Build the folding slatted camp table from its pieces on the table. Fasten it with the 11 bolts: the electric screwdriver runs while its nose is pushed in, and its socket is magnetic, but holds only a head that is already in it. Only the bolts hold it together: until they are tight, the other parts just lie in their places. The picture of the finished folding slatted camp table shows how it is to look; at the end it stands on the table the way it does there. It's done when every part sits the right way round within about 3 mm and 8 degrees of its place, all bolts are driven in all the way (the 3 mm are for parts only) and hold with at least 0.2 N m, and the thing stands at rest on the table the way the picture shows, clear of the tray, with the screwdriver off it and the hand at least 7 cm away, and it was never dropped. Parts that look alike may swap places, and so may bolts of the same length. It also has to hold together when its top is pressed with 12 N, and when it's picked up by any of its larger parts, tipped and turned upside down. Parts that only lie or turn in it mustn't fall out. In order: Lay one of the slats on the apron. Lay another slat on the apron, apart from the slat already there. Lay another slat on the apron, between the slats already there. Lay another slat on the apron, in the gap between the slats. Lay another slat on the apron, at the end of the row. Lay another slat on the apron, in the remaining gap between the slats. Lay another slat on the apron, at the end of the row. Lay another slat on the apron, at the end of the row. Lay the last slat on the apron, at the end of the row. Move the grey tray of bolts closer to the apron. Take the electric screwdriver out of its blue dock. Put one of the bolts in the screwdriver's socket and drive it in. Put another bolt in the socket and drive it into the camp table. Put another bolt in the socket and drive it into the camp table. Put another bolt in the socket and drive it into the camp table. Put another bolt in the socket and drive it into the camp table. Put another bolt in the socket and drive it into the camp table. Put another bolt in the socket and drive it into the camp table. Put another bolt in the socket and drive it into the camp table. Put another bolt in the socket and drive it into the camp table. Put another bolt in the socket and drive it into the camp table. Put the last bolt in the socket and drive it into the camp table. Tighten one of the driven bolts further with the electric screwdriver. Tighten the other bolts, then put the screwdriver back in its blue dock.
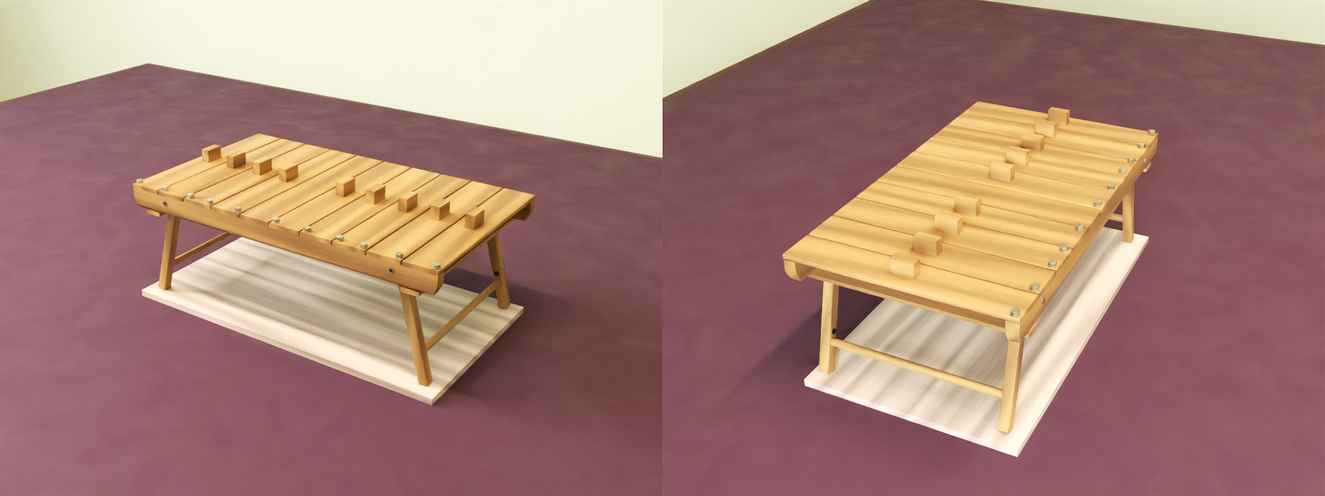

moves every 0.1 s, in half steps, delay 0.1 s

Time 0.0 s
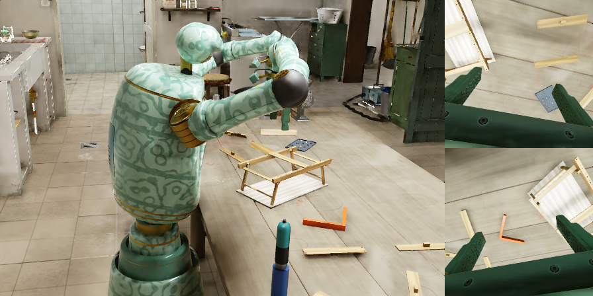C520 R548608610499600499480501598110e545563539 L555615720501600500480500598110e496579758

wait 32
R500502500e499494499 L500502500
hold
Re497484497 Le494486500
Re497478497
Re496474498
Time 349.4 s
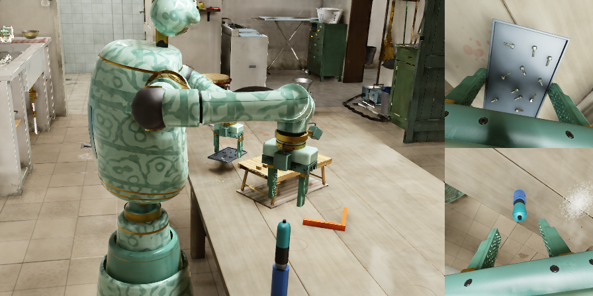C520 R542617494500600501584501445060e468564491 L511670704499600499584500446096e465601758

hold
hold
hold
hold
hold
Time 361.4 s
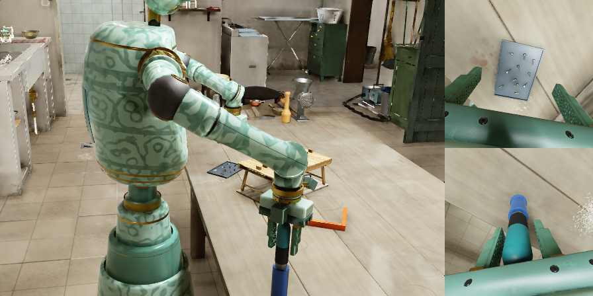C520 R541647493500600501584501446046e477558489 L515662711499600499584500445110e461587755

R499498499500500500463
hold
hold
hold
hold
hold
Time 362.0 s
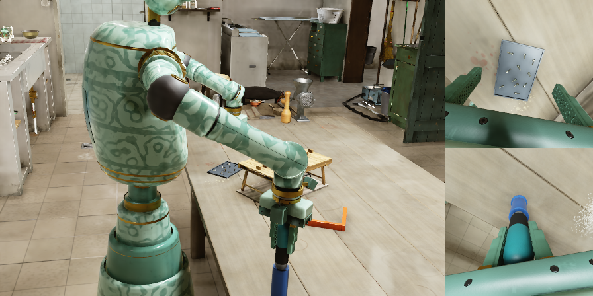C520 R541647493500600502584501446031e477558489 L515662711499600499584500445110e461587755

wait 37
R500492500 L500492497
R500482500 L504482493500502500497
R499462501 L513468485500506500507
R497440503 L521452472500512500490
R499424501 L531448454500518500500
R501416499e476488498 L540452438500524500500
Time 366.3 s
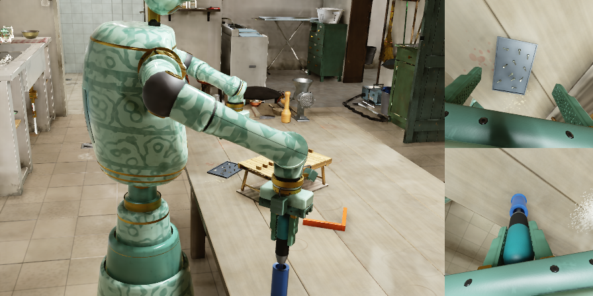C520 R541640493500600501584501446031e474556489 L518656707500600499581500441110e465586755

R501416499500504500500 L548458425500528500500
R500420497500512500500 L551464420500530500495
R499434499500524500500 L549472418499528501500
R501448501500540500500 L552474418499526499497
R501466501500552500500 L555482418499524499500
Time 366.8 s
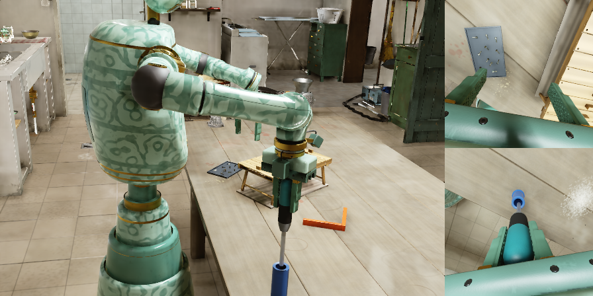C520 R541619493500600501578500438031e469552489 L531645688499600499564500423095e485585743

R497474500500556500500 L555488415500524500500
R497482500500548500500 L551492420500520500500
R499488501500534500500 L548492428499514499500
R500492500500516500500 L537496446499508499500
L525498465500504497503
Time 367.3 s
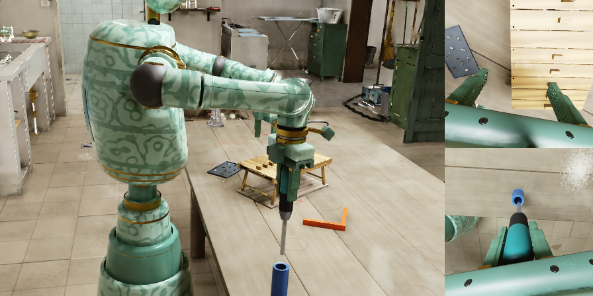C520 R541614492500600501545500411031e468552489 L546642667498600500548501412092e502585724

L512500483
R497498503500500500500 L503500494499500499495
hold
hold
hold
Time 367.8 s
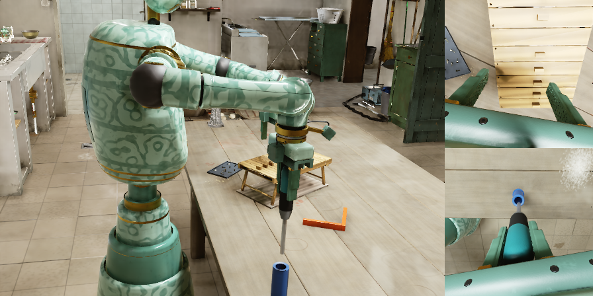C520 R541613493500600501543501410031e468552489 L549642662499600499546500411090e505585719

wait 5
B500500501
B500500509
B500500522
B500500536
B499500549
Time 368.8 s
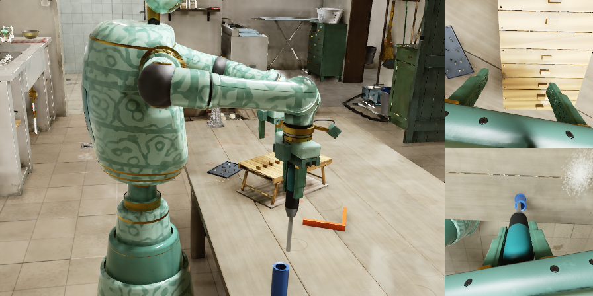C520 R547613497500600501547501412031e472552490 L547642667499600499550500413090e502585721

B499499560
L499498501 B500499568
B500499573
B499500573
B499500572
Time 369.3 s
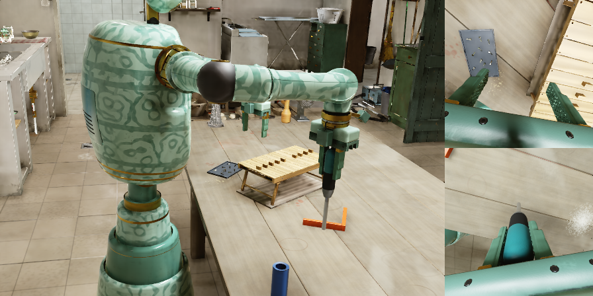C520 R574613526500600501567501425031e501552500 L534642691499600499569500428090e478585732

B499500568
B500499561
B500499550
B500500536
B500500522
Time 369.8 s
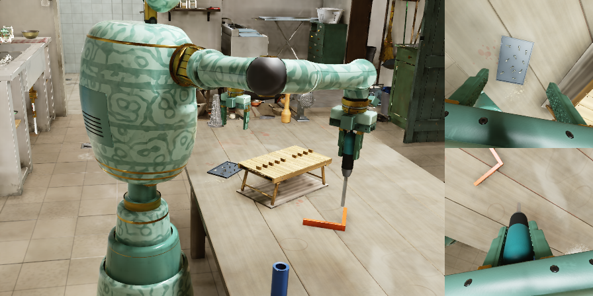C520 R591613558500600501582501442031e528552518 L516642710499600499583500445090e451585738

hold
R500498497
hold
hold
hold
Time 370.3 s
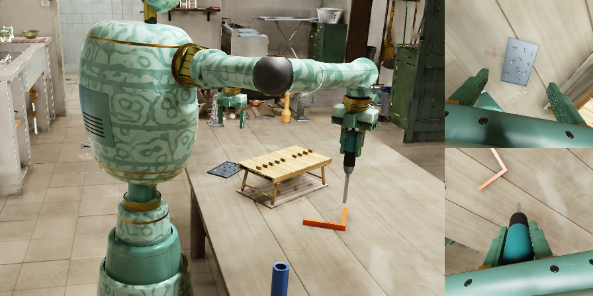C520 R593613562500600501583501444031e532552522 L514642712499600499585500447090e446585739

hold
hold
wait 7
L499510499
L502524496
L504544493500502500500
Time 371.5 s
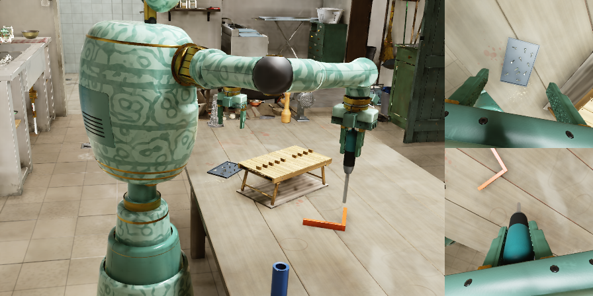C520 R593613562500600501583501444031e532552522 L514642712499600499585500447090e446586738

L507560490
L506568492500502500500
L504566493
L500552497
L497534500
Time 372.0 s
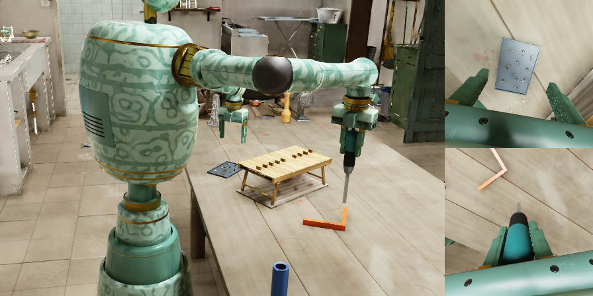C520 R593613562500600501583501444031e532552522 L516658710499600499584500446090e448594733

hold
L499504501
hold
hold
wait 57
L500500500500500500492
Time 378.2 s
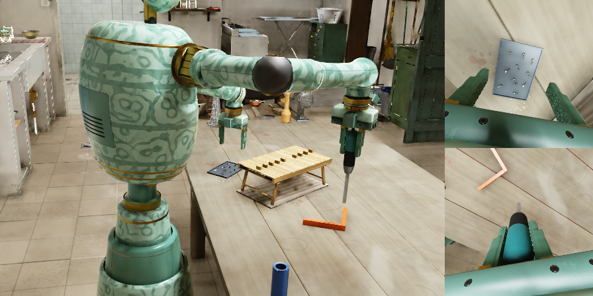C520 R593613562500600501583501444031e532552522 L515662710499600499584500446090e447597732

L500502503500498500500
L504508507500494500477
L511516515500490500500
L515524519500486500478
L515528519500484500500
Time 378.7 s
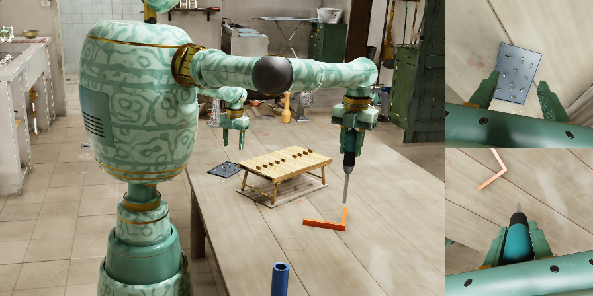C520 R593613562500600501583501444031e532552522 L517665713499600499587500450045e448598731

L512528516501486499493
L509520513501490499500
L505512509
hold
L500500503
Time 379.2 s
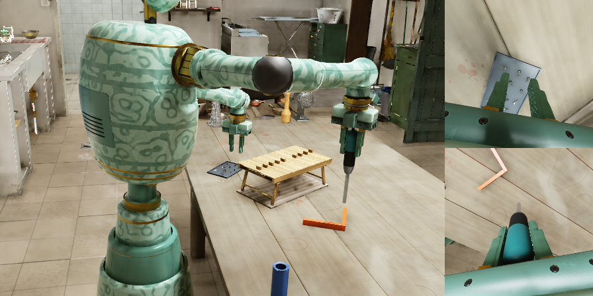C520 R593613562500600501583501444031e532552522 L520671716499600499591501458030e450600728

hold
L500498500500498500500
hold
hold
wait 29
L497500500500500500492
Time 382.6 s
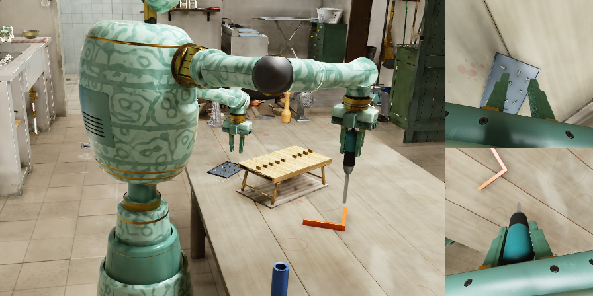C520 R593613562500600501583501444031e532552522 L520671716499600499591501459030e451600728

L496506496500504500500
L495514489499510499482
L494528481499514499500
L492540477500516500500
L494542481501514499500
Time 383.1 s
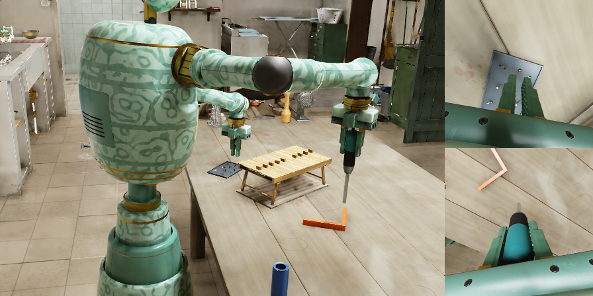C520 R593613562500600501583501444031e532552522 L519675713499600499588500452011e450602726

L495538486501510499500
L496526493
L497516497500500500503
L499508501500500500500
L500502500500500500496
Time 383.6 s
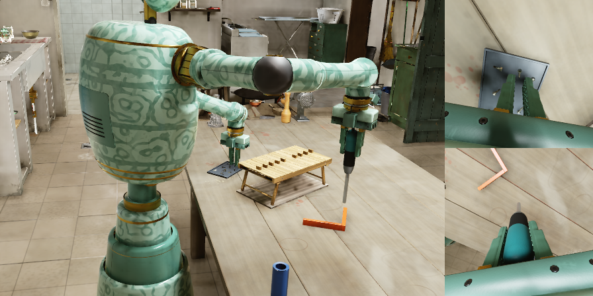C520 R593613562500600501583501444031e532552522 L518683711499600499585500447014e450606723

hold
hold
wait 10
L499502501
L496506501
L496508501
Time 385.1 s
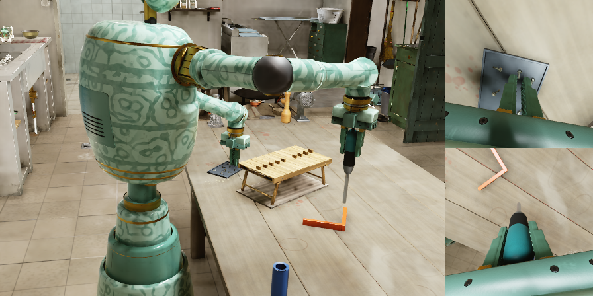C520 R593613562500600501583501444031e532552522 L518684711499600499585500447009e450606722

L499508501
L500508500
hold
hold
hold
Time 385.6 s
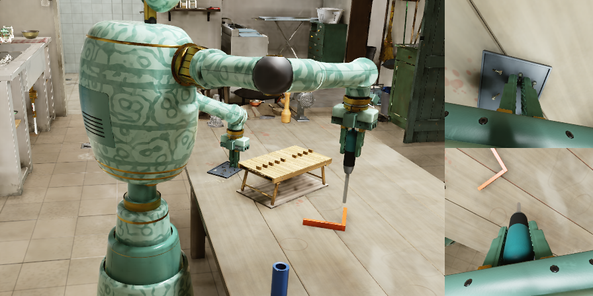C520 R593613562500600501583501444031e532552522 L518686711499600499585500447009e450607722

hold
hold
L499502501
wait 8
L499504501500500500497
hold
hold
L500504500500500500497
hold
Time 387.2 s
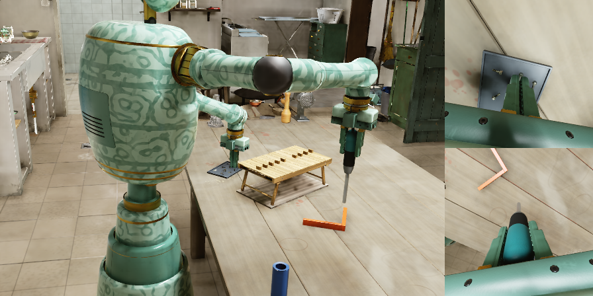C520 R593613562500600501583501444031e532552522 L518686711499600499585500447003e450607722

hold
L500504500500500500505
hold
hold
hold
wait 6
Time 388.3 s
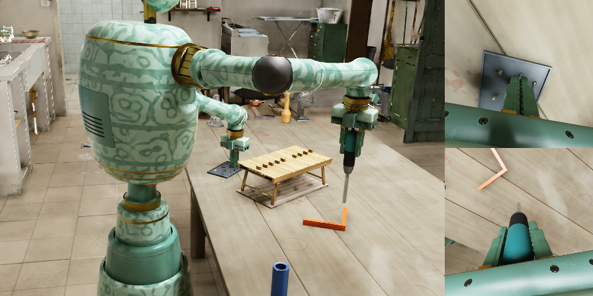C520 R593613562500600501583501444031e532552522 L518686711499600499585500447002e451607721

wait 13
R497494508 L500498500
R491490520 L500492500
R479488539 L499480499497490497500
R465484560 L497466494493474496500
R458484578 L499462493485454495500
